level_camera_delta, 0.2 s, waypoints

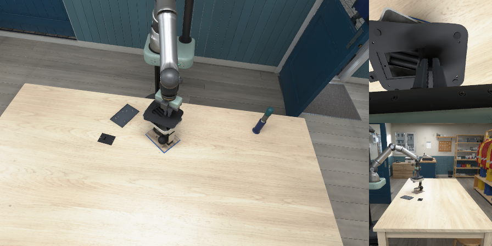R -4 796 605, 0 100 1, 90 1 -43, 7. Base. Camera 1788, 8 82 57, 100 -9 0

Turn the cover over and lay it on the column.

R494501496500527500493 B500500500
